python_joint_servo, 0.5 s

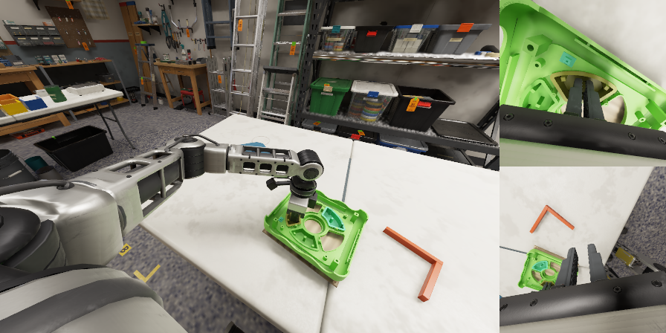R joints 110 64 -85 107 106 -109 106, 390 -299 296, 0 0 -100, -87 -50 -1, 17. L joints 72 24 -86 86 74 -85 -21, 467 81 28, 0 -1 -100, 99 13 0, 5. Torso joints 359. Base. Head 30 38. Camera 115 43 485, 68 39 -61, 50 -87 0
right.servo_j([1.917, 1.120, -1.478, 1.873, 1.846, -1.901, 1.853])
right.gripper.move(0.017)
left.servo_j([1.250, 0.423, -1.500, 1.505, 1.287, -1.482, -0.361])
left.gripper.move(0.005)
torso.move(0.359)
base.move(0.000, 0.000, 0.000)
head.move(0.524, 0.662)

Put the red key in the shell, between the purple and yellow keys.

left.servo_j([1.254, 0.424, -1.497, 1.509, 1.291, -1.488, -0.360])
left.gripper.move(0.017)
head.move(0.523, 0.662)
